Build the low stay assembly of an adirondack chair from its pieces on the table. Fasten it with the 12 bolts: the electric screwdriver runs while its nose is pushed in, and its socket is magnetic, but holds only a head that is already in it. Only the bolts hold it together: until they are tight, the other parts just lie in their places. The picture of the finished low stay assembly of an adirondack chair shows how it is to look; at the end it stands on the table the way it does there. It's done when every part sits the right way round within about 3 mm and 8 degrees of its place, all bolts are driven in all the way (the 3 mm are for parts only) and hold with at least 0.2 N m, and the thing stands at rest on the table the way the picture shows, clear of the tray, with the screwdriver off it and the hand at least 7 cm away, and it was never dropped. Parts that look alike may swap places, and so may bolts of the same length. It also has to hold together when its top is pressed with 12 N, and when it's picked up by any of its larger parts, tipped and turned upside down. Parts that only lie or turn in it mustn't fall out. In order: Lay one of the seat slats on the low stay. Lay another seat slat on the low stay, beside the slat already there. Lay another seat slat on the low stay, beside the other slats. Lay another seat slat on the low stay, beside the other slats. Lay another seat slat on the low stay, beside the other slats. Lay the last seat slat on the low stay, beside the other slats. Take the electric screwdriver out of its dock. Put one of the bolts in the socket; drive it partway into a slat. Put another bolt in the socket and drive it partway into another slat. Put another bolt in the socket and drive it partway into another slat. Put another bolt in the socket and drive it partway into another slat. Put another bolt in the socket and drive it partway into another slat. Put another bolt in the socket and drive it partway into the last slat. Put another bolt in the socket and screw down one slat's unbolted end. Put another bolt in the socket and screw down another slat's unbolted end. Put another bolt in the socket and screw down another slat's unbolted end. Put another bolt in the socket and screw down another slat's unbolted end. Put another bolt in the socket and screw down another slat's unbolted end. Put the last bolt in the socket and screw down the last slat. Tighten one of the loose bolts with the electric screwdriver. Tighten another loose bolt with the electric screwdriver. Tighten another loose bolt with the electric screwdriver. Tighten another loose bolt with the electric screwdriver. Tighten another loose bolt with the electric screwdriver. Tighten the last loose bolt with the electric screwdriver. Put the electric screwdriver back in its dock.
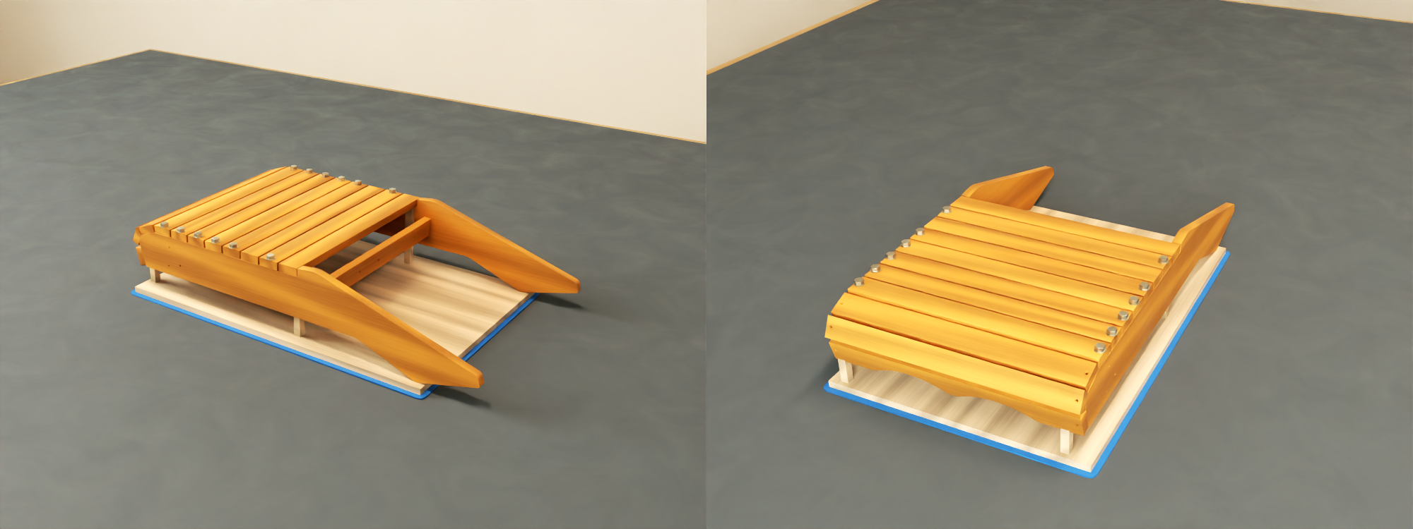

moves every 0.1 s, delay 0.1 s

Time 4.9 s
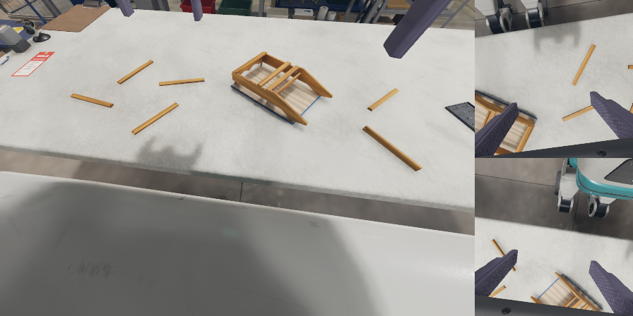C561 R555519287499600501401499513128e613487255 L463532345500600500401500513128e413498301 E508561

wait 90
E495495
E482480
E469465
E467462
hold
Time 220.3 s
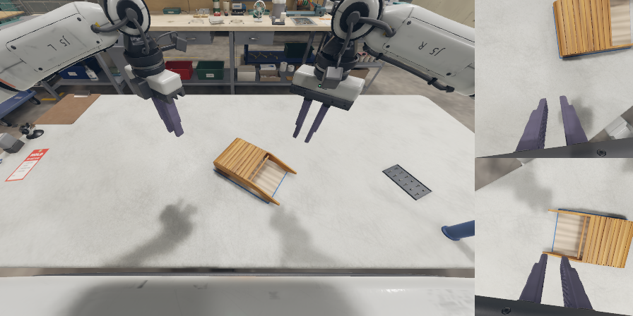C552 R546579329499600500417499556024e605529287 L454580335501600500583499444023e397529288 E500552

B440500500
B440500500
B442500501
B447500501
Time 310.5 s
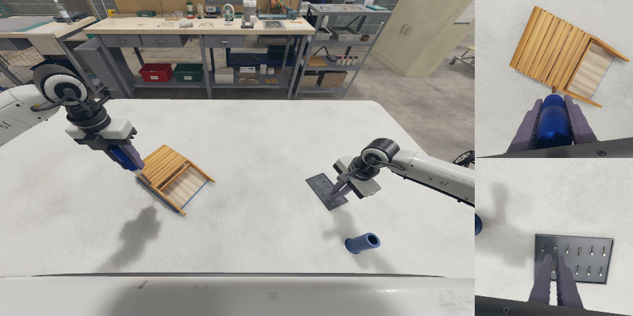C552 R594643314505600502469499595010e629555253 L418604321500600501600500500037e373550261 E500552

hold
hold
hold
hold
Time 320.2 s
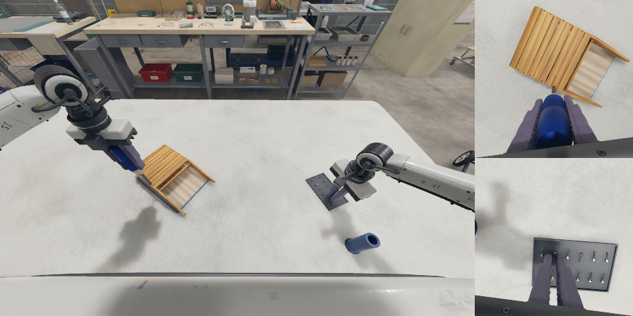C552 R592647314505600502468499595010e628556254 L418604321500600501600500500037e373550261 E500552

R500504500
R500504500
hold
hold
R500502500
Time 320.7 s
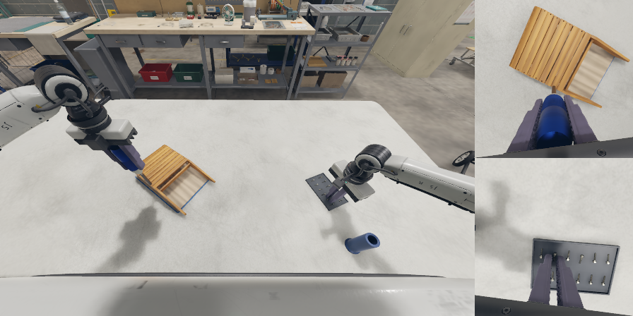C552 R592648314505600503467499594010e628557254 L418604321500600501600500500037e373550261 E500552

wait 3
Re500507496
hold
hold
L500502500
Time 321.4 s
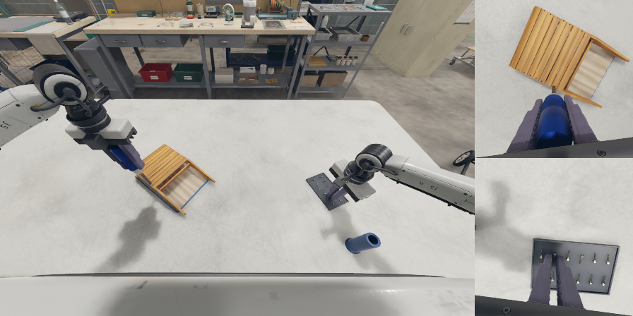C552 R592648314505600503467499594010e628558253 L418603321500600501600500500037e373550261 E500552

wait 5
R501502500
hold
hold
R502502500500500500491
hold
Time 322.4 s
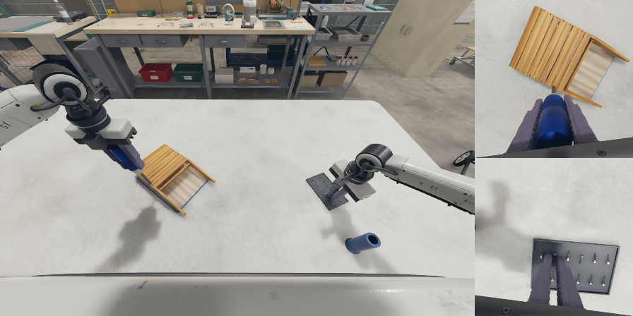C552 R592648314505600503467499594010e628558253 L418603321500600501600500500037e373550261 E500552

hold
hold
R501502501
hold
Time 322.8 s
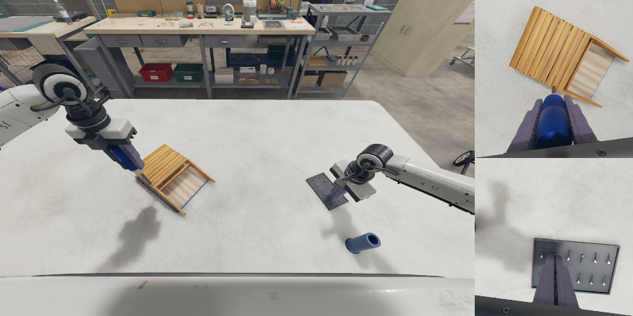C552 R593648314504600503467499594002e628558253 L418603321500600501600500500037e373550261 E500552

hold
hold
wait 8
R500499501 L500499500
R499494500 L501495500
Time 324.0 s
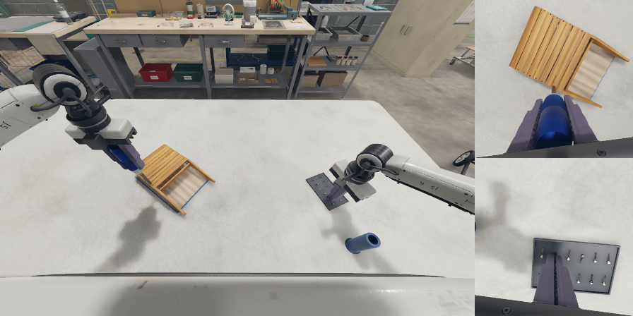C552 R593648314505600502467499594002e628558253 L418603321500600501600500500037e373550261 E500552

R490485499500501505500 L505485499
R478479498500503510500 L512473497
R470483496500504514500 L525476494e506491513
R465491496500503517500 L536487492e509490517
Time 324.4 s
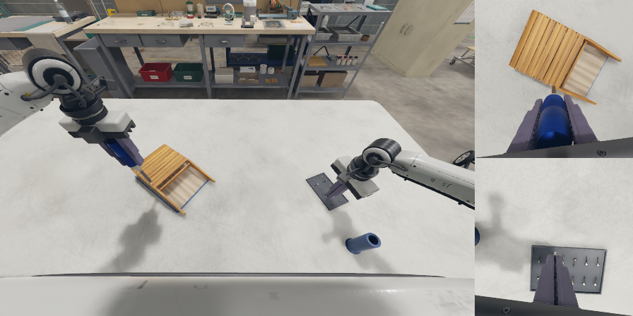C552 R586641313495600503470496595002e629556252 L421596320500600501600500500037e374549263 E500552

R464493496499503518500 L540492492e511489519
R463493495499504518500 L541492491
R463493495499504518500 L541492490e514490521
R463493494498503518500 L541492490e515484522
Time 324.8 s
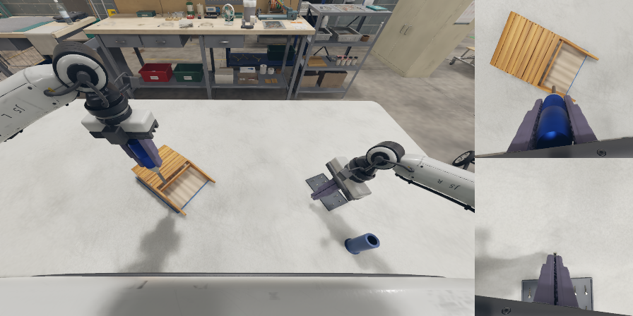C552 R570639311469595503477490597002e630556249 L439594316500600501600500500037e379546271 E500552

R463492495498503518500 L541491492e518485522
R463491496498504518500 L541491492e522489523
R463491495498504518500 L541492492e524485523
R464491494498503518500 L541492491
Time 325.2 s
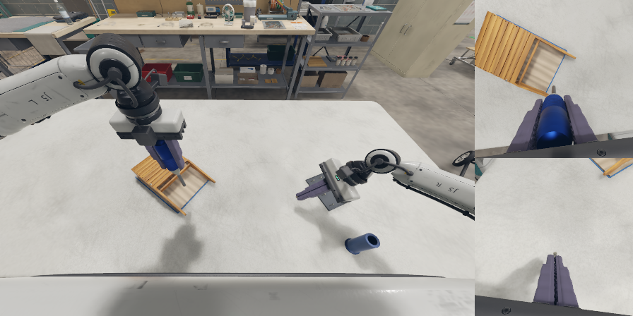C552 R554634309445583502486488598002e630557248 L458590312500600500600500500037e388539282 E500552

R465490495498502518500 L542491491
R464490495497502518500 L542492491e531492520
R464490495497503518500 L541493491e531482517
R464491495497503517500 L541493491
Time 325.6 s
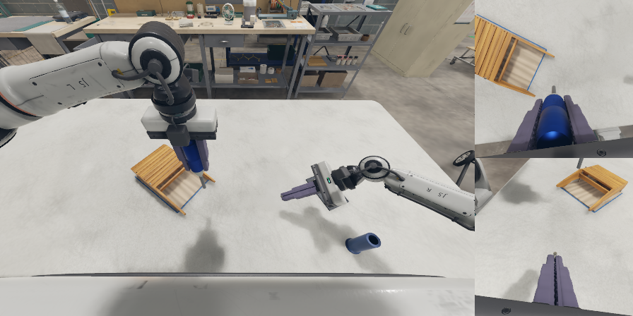C552 R538629306424565501493489599002e629562247 L476586308500600500600500500037e402534292 E500552

R464490495497502518500 L541492491
R466489496496502518500 L541490491
R466490495496502517500e484520498 L541491491
R467490495497501517500 L539492491
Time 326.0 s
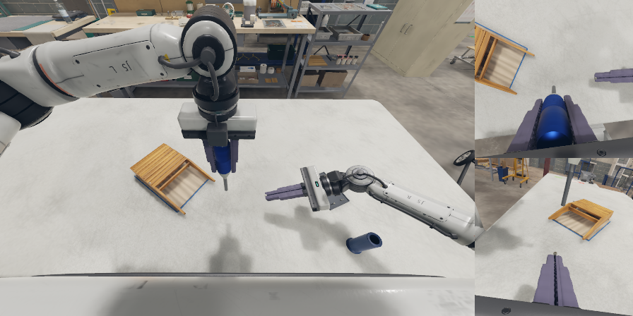C552 R523624304410543501498494600002e625571246 L494582304500600500600500500037e418528298 E500552

R472491496497501515500 L533494492
R477493497497501511500 L526496494
R484494498499501508500 L517500497
R489497498499501506500 L508505499
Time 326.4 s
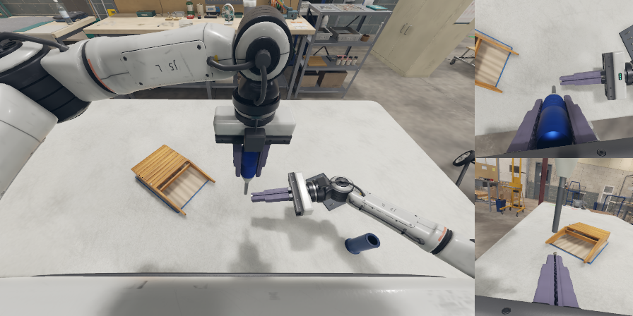C552 R511622303403524501500498600002e617581245 L508582301500600500600500500037e432526301 E500552

R493498498 L503506499
R496499499500500501500 L501503499
L500501500
hold
